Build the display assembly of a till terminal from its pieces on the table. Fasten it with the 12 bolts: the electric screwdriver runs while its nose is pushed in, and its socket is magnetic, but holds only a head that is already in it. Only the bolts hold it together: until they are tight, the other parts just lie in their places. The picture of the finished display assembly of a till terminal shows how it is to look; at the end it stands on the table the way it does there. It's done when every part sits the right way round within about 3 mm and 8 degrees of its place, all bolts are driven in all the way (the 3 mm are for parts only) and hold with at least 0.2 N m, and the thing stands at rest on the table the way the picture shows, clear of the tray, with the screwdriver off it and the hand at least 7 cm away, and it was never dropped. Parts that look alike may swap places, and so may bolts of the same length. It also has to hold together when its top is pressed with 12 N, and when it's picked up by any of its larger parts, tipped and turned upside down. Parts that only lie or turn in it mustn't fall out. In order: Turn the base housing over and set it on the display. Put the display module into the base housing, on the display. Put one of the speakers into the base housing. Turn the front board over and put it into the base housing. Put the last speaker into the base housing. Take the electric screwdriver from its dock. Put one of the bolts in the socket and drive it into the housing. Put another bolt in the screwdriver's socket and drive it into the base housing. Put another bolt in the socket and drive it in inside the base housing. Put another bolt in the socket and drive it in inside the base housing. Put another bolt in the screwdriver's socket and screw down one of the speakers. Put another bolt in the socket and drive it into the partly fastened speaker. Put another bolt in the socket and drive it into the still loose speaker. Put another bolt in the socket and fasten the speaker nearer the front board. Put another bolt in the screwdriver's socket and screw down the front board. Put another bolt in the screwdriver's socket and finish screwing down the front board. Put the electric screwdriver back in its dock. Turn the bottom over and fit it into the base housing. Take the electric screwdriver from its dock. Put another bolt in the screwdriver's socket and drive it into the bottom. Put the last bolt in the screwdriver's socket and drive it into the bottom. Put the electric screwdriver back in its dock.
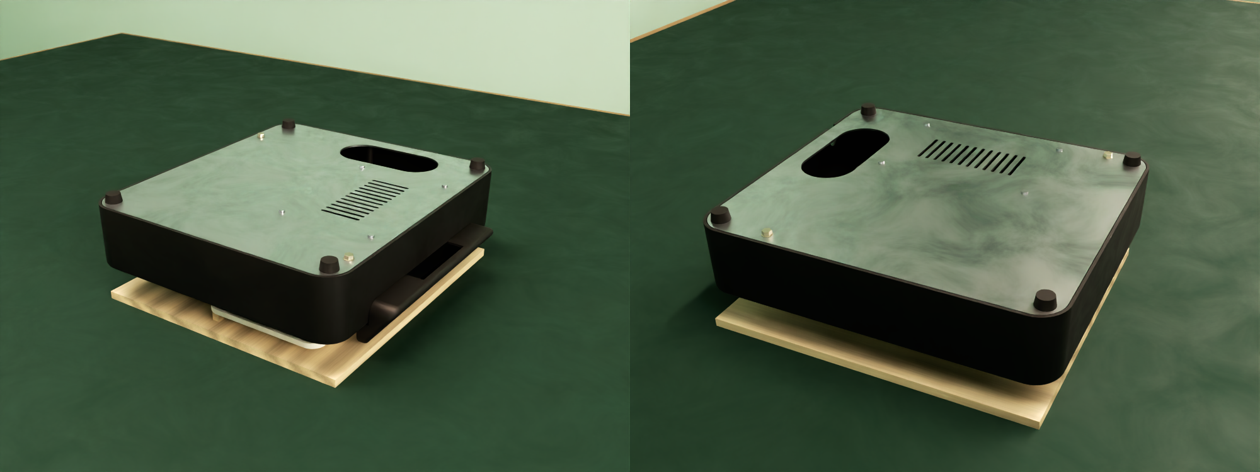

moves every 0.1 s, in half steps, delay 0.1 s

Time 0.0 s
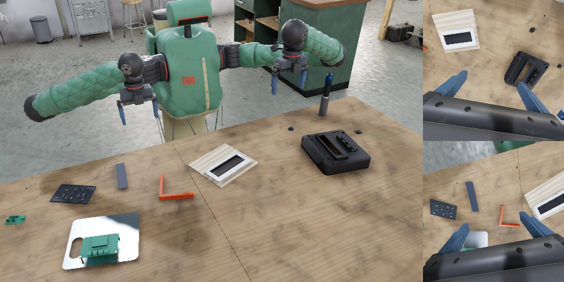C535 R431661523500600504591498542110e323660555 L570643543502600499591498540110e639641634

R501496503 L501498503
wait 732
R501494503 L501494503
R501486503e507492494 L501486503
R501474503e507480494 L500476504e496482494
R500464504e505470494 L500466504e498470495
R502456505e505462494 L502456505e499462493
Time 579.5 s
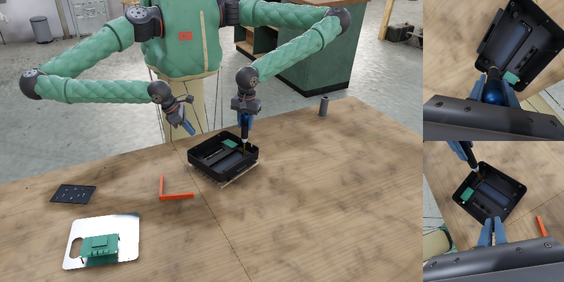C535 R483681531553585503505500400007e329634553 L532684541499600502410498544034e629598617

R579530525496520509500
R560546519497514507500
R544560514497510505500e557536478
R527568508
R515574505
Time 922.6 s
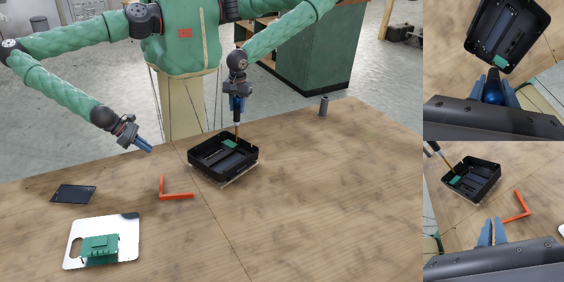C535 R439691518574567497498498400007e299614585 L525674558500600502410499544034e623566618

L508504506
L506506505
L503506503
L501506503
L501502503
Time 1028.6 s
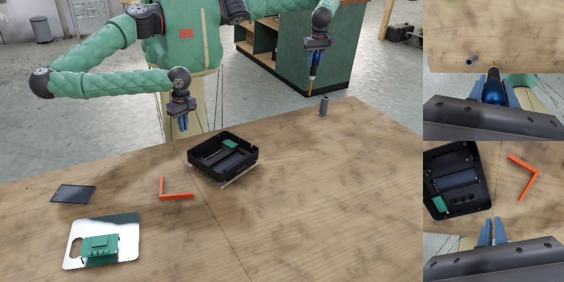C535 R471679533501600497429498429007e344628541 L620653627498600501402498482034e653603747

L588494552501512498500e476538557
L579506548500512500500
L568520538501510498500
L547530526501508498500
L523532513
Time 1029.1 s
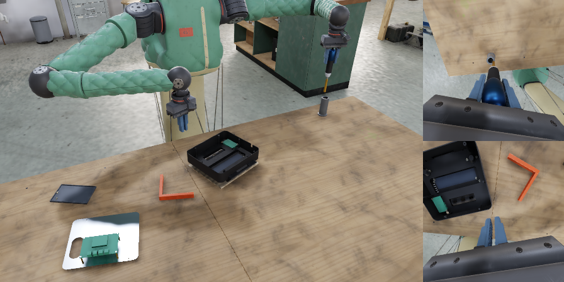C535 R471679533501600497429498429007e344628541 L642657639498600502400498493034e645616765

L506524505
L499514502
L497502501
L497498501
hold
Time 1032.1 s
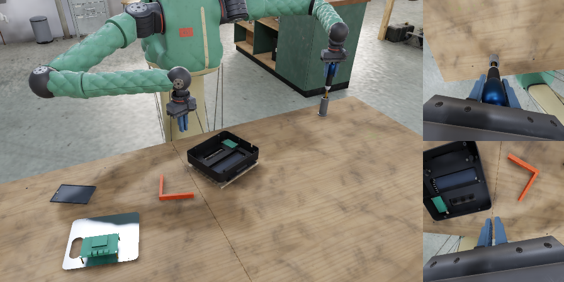C535 R471679533501600497429498429007e344628541 L644678640498600502400498493034e644616767

L497542501e511478485
L497528501
L495520502
L496510500
L496508500
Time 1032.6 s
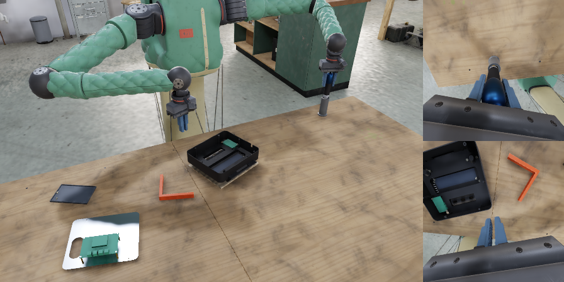C535 R471679533501600497429498429007e344628541 L644687640498600502400499494034e645614766

L497506501
hold
hold
hold
hold
R497498501
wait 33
L499498502501500498522
hold
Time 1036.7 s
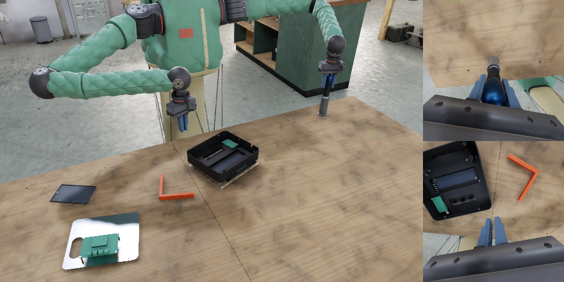C535 R471679533501600497429498429007e344628541 L643688640498600502400498494034e645613766

hold
hold
hold
hold
R491500491500498500540 L497484501
R482504472500494500540 L497464501
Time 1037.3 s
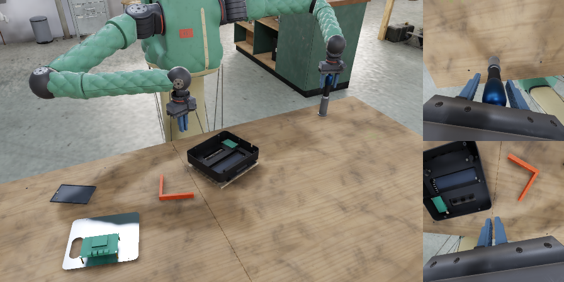C535 R470679533501600497429498429007e344628542 L644688640498600502400498494056e645613766

R471508449498488499540 L497442503
R459512431498482499540e479490512 L497422501
R451512420500478500540 L495412497499500502500e504498491
R447514414500476500530 L488408492498502504500
R447516414500476500500 L471422478498508510500
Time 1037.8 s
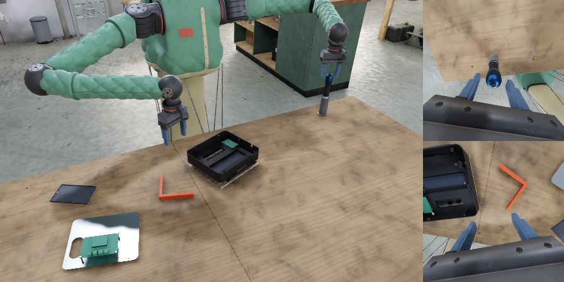C535 R461682515501600497441498419096e337626546 L643669640497600501400498494056e644614767

R447514414498478499500 L446442455497514521500
R446514411498478499500 L430462437495518531460
R448514412500478500500 L422482431493520534460
R447512414500478500500 L416490428489520534460
R447512414497476501500e504496495 L415490427486520535479
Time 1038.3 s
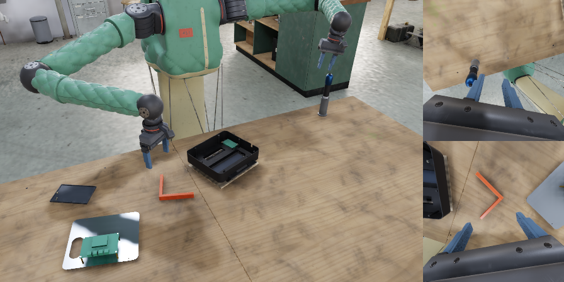C535 R448686493502600498458499409096e334625548 L629659627477597499403477507028e650607755

R448512417497476501500 L416490430486520535500e526464420
R448514412498478499500 L415490427486520535500
R448516412498478499500 L415490426483518536500
R448518417498478499500 L418492425481518535500e519472412
R449512415498476499500 L416488424480518535500
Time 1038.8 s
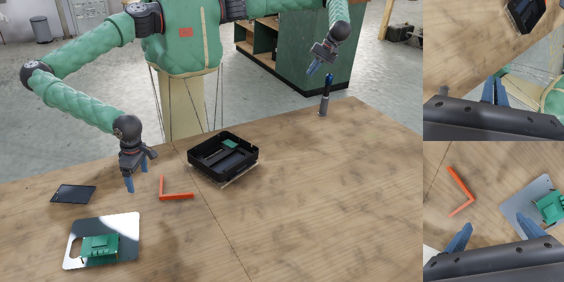C535 R433692466503600498482498402096e336625546 L603656604443582494421448532005e657598731

R447512414500476500500 L420486426478516534500
R448512412497478501500 L419490427478514534500
R451514416497478501500 L421490428478512534500e509494400
R449514415497478501500 L420488425475512535500
R451518416497478501500 L421486428476510533500
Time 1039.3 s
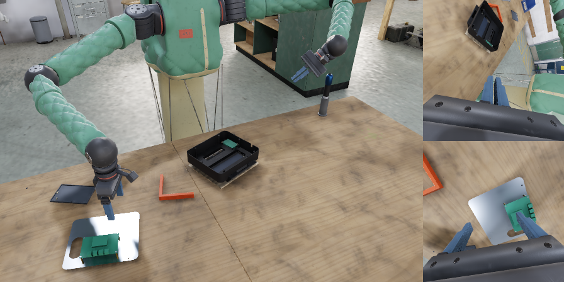C535 R418696442503600499504499400096e343627542 L581653583420559491446435554005e660595708

R456528424497480501500 L421488428476510533500
R469544444500484500500e560518470 L423488429473508534500e497538397
R480552467500490500500 L424488432473506534500
R491542487497496501500 L424486432473504534500
R498530499 L425484433473504534500e484566402
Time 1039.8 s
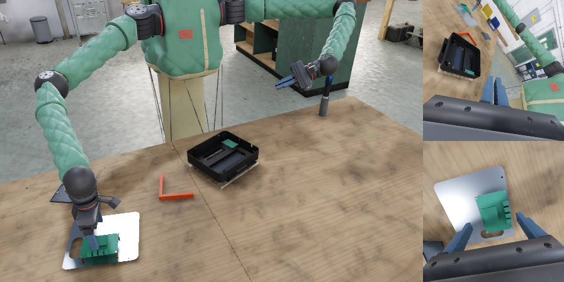C535 R409708425504600500518499402096e352631537 L559649563405529489472437573005e659606683

R501518503 L428486436474502532500
R501508503 L441490446477500527500
L460494462484500519500
L473494477490498513500
L486496487494498508500e489522471
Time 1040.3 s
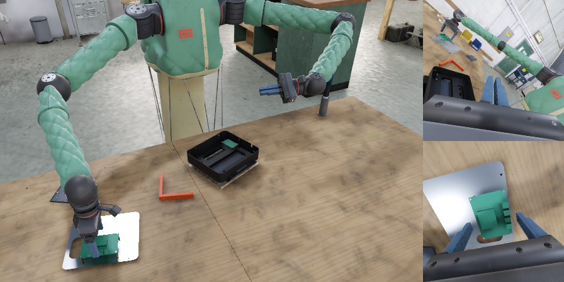C535 R409712425503600499519498402096e353631537 L543646548401504488488448584005e655620667

L495496496496500505500
hold
L499498502
hold
hold
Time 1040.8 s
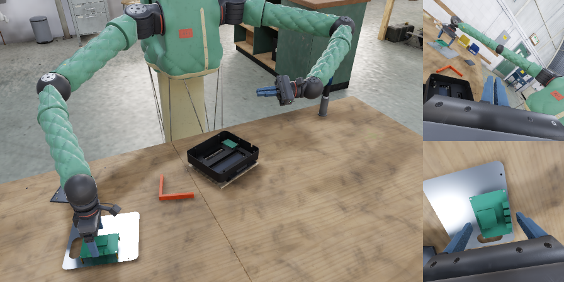C535 R409712425503600498519498402096e353631537 L542646546401501488489450586005e654621666

hold
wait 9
R501504503
R503518503
R503526503
R501526503
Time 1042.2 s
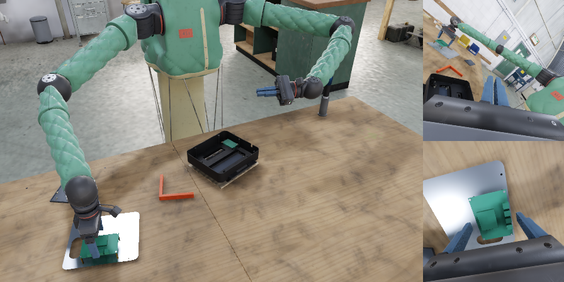C535 R409714425503600499519498402096e354632537 L542646546401501488489449586005e654621666

R501518503
R503510503
hold
hold
R501496503500500500460
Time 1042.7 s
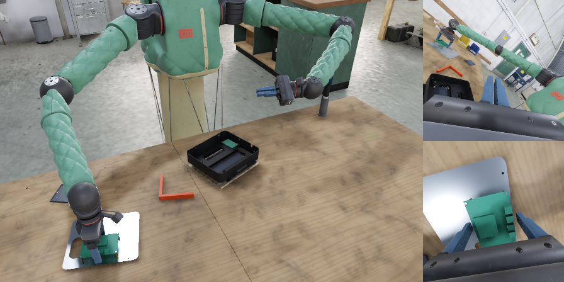C535 R409719425503600499519498402096e355634537 L542646546401501488489449586005e654621666

R501496503500500500460
R501496503500500500460
R501496503500500500490
R501492503498500499490
R501482503500500500490
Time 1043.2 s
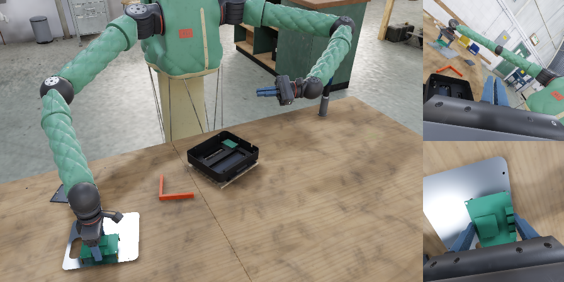C535 R409719425503600499519498402079e355634537 L542646546401501488489449586005e654621666

R501470503
R501466503500500500500
R501466503
R501474503
R501482503
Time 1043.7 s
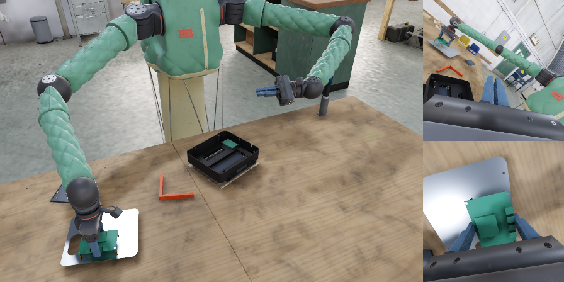C535 R409714425503600498519497402079e353632537 L542645546401501488489450586005e654621666

hold
hold
hold
hold
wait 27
R500482504503500499500
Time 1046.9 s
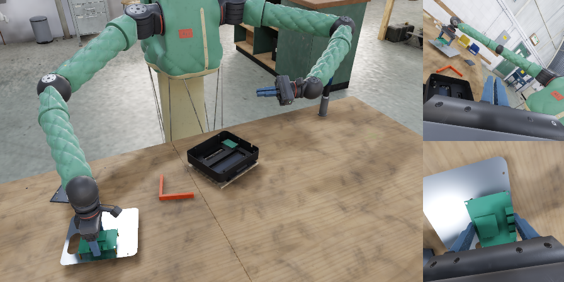C535 R409714425503600498519497402079e353632537 L542646546401501488489449586005e654621666

R502462505
R512444512502506496500
R529432522502516490500
R543436531506524483500
R551454537507528479500
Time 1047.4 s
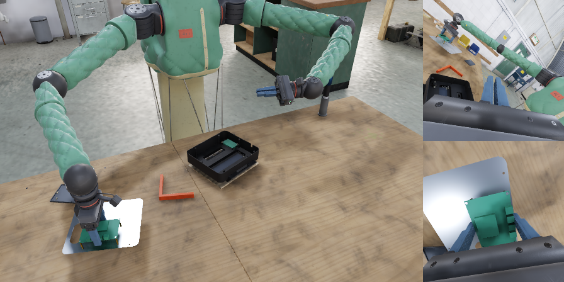C535 R415701429511599499507498400079e349628539 L542645546401501488489449586005e654621666

R556470541510528478500
R559478543510528478500
R559478543510530478500
R557478544512530479500
R559476545515528478500
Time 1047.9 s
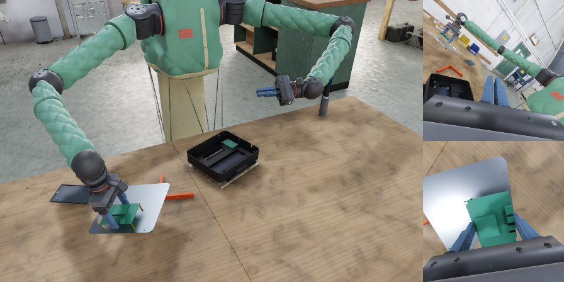C535 R429696439529596501482507402079e344630542 L542646546401501488489449586005e654621666

R559474545515528476500
R559476545517528477500
R557476544519528478500
R557478544519526478500
R558476542519526478500
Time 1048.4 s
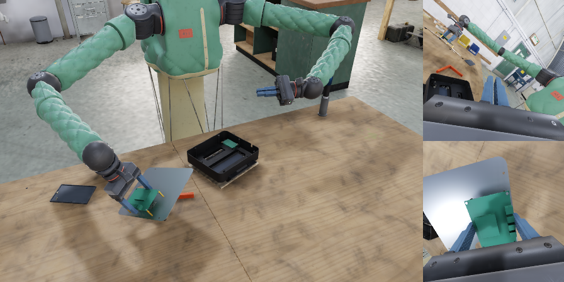C535 R445691450549587504459527413079e340633545 L542646546401501488489449586005e654621666

R558476542521526479500
R557476544523524478500
R555476543523522478500
R557478544523522478500e509516500
R559474545525524479500
